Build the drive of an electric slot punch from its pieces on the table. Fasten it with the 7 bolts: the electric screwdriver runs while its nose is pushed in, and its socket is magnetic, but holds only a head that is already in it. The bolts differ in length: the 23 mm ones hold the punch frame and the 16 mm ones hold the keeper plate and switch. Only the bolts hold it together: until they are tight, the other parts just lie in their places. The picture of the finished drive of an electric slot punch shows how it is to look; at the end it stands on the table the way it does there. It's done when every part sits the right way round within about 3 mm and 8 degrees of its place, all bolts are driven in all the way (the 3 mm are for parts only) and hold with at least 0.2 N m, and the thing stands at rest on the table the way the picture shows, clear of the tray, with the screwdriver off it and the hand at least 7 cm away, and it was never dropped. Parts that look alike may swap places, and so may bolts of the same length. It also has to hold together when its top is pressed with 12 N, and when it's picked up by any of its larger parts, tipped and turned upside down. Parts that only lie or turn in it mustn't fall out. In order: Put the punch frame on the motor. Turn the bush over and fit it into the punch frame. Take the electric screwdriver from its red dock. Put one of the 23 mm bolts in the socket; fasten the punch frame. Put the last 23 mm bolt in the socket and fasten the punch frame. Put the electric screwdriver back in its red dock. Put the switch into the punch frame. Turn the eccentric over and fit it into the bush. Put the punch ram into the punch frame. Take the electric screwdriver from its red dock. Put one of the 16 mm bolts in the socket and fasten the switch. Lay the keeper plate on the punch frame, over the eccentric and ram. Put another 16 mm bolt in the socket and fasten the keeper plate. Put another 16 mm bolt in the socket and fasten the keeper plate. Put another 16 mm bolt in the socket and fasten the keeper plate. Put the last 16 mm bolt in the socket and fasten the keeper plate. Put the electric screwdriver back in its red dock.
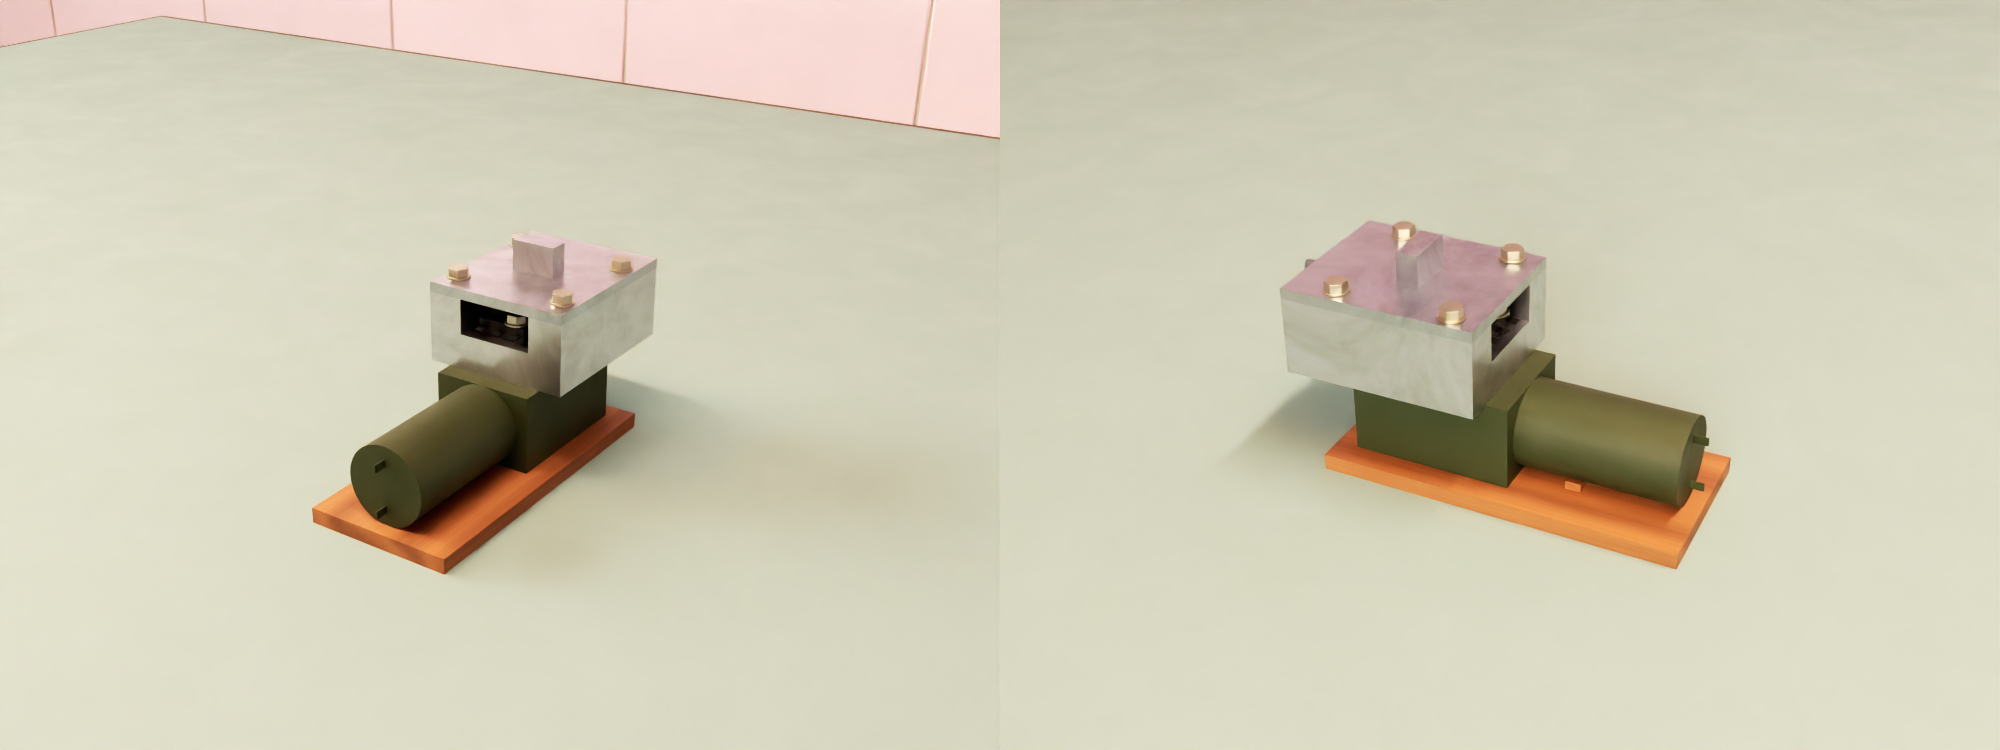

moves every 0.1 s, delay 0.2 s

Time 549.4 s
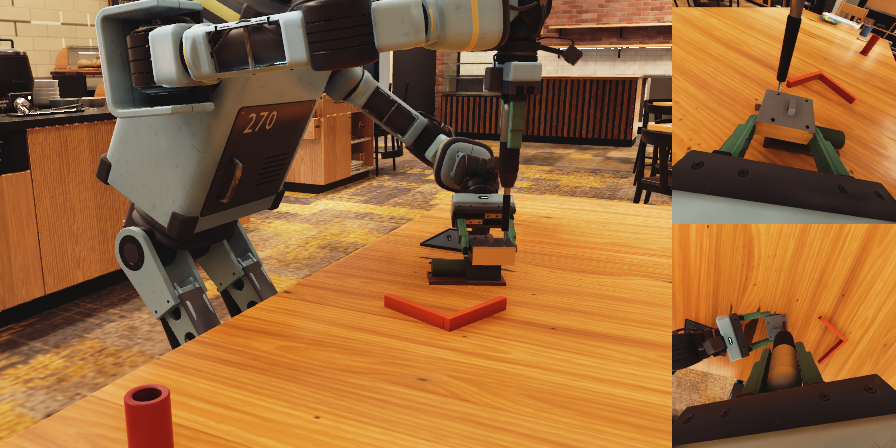C514 R569533519498600500504500400032e501489487 L565580528495547412400499506070e556547653

R500504500
R500504500
R500503500
R500502500
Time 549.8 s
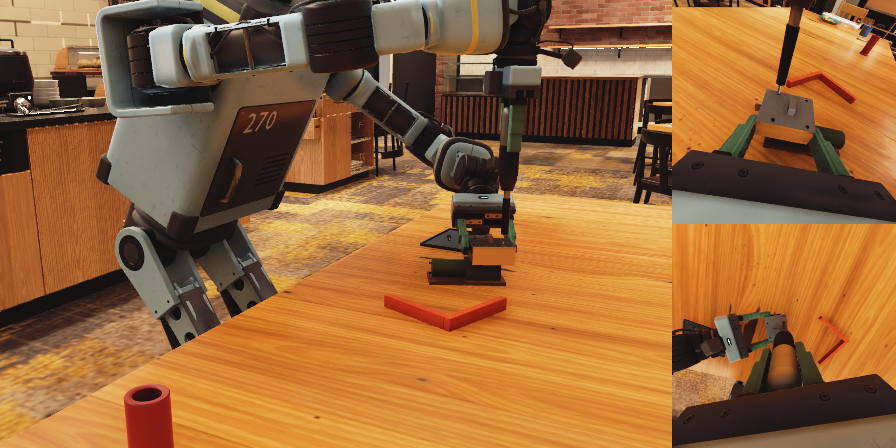C514 R569535519498600500504500400032e501491487 L565580528495547412400499506070e556547653

R500502500
R499502501
hold
hold
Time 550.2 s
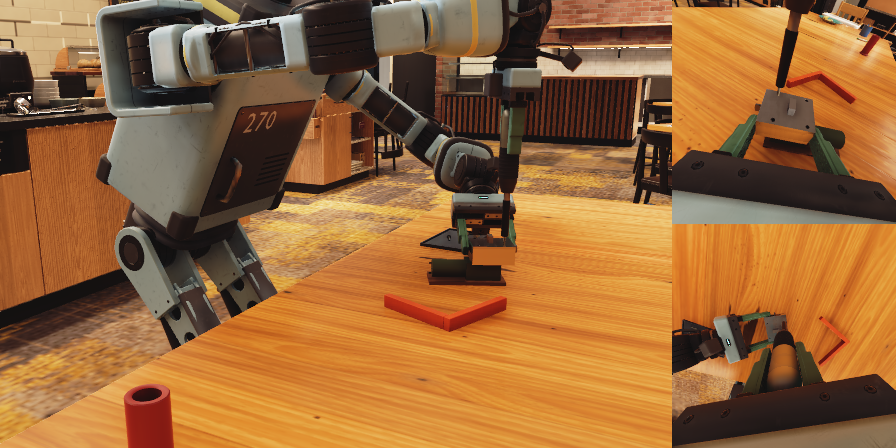C514 R569535519499600499504500400032e501491487 L565580528495547412400499506070e556547653

R500502500
hold
hold
hold
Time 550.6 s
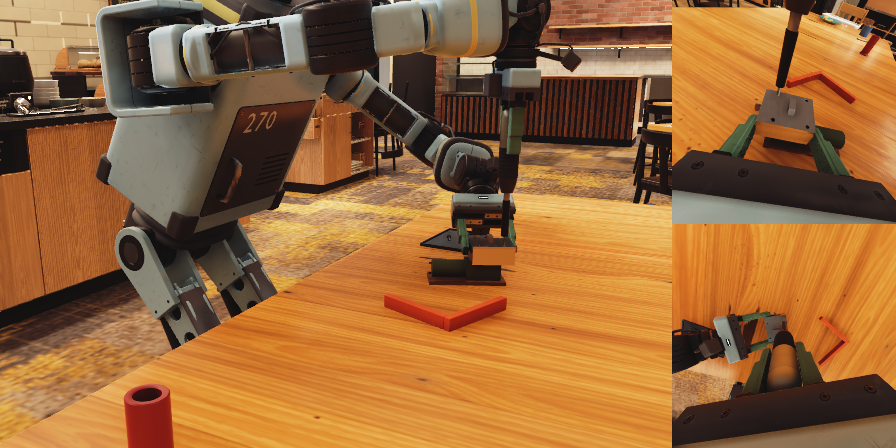C514 R569535519499600499504499400032e501491487 L565580528495547412400499506070e556547653

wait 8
R500501501
R500500501
R500499500
hold
R501500499
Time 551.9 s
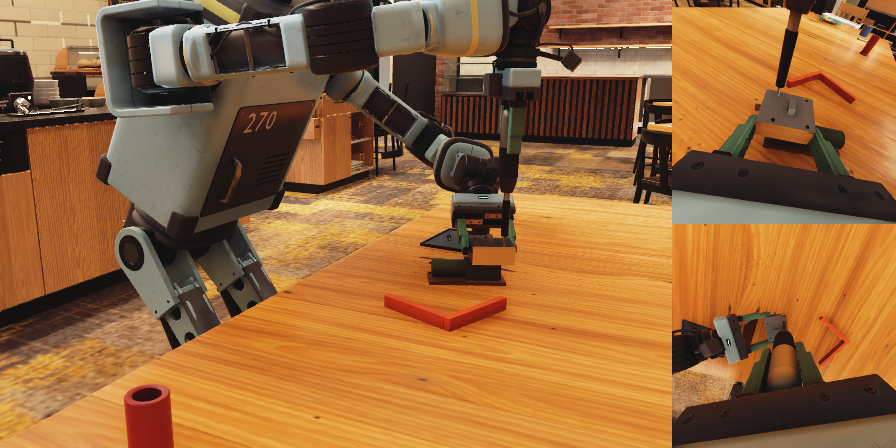C514 R569535519498600499504499400032e501491487 L565580528495547412400499506070e556547653

R500501500
R499501501
R498501501
R498500500
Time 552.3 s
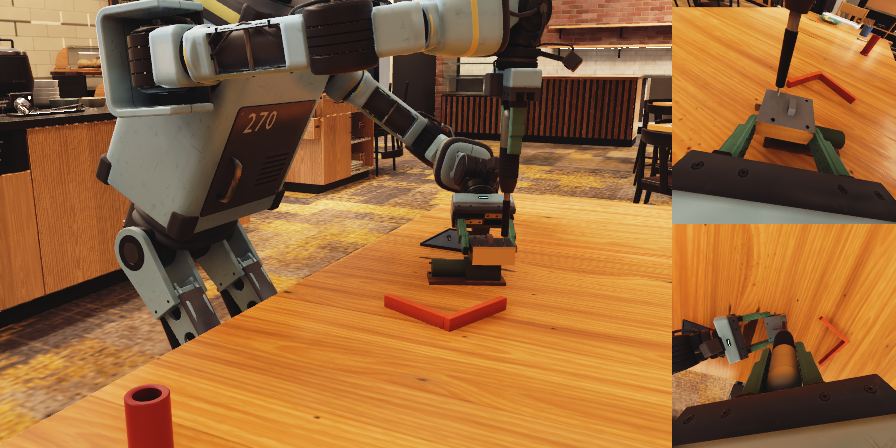C514 R569535519498600499504500400032e501491487 L565580528495547412400499506070e556547653

R498500499
R499500498
hold
R500500498
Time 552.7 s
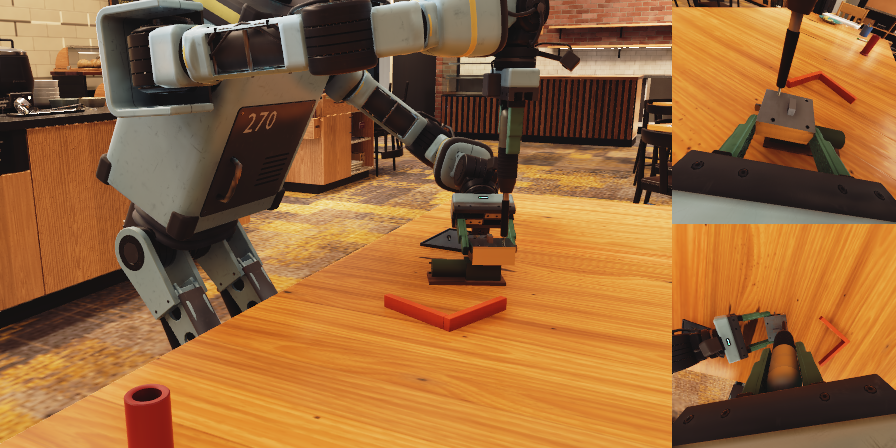C514 R569535519499600500504500400032e501491486 L565580528495547412400499506070e556547653

R501500499
R501501500
hold
hold
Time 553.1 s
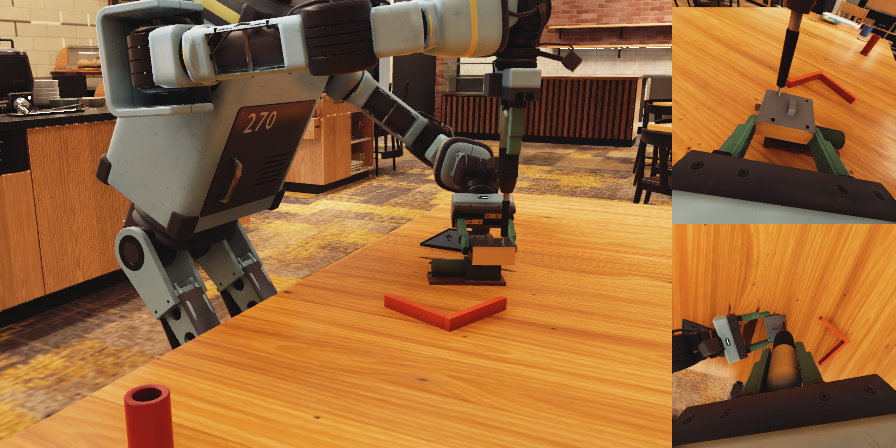C514 R569535519498600500504500400032e501491487 L565580528495547412400499506070e556547653

R500501501
R500502501
hold
hold
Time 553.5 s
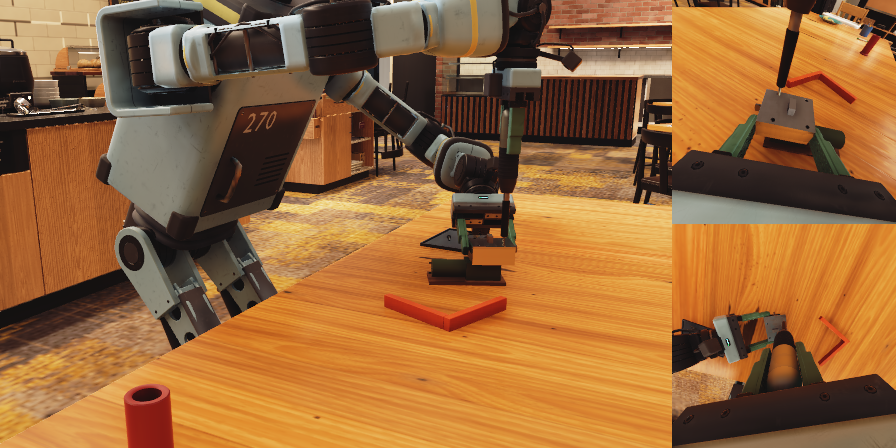C514 R569535519498600500504500400032e501491487 L565580528495547412400499506070e556547653

R500502501
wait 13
R500500500
R500499500
hold
R501501500
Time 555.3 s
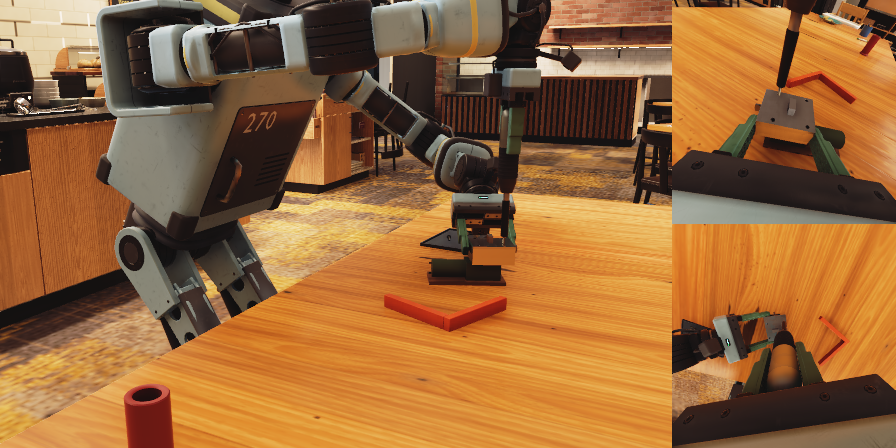C514 R569535519498600499504500400032e501491487 L565580528495547412400499506070e556547653

R501501501
R500501502
R499501501
R498501500
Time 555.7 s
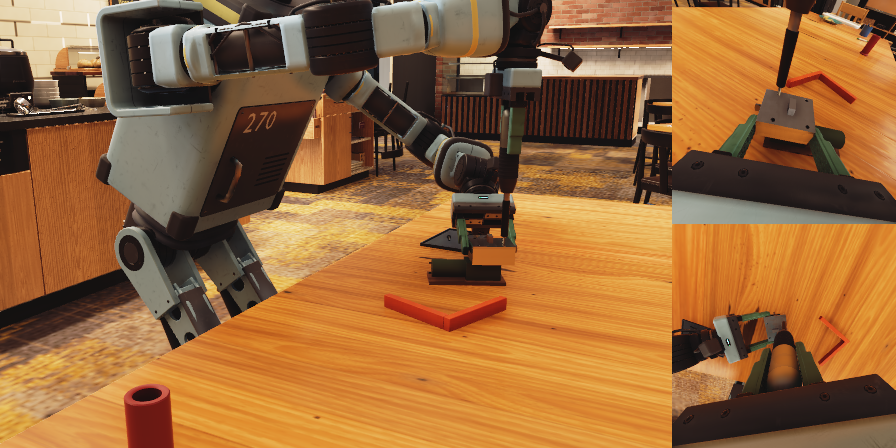C514 R569535519498600499504499400032e501491487 L565580528495547412400499506070e556547653

R498501499
R499501498
R500501498
R501501499
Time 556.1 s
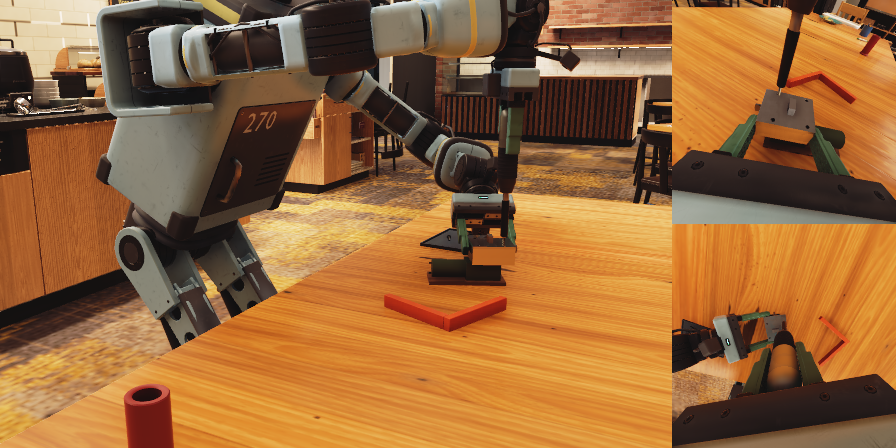C514 R569535519499600500504500400032e500491486 L565580528495547412400499506070e556547653

R501501500
R502501500
R501500500
hold
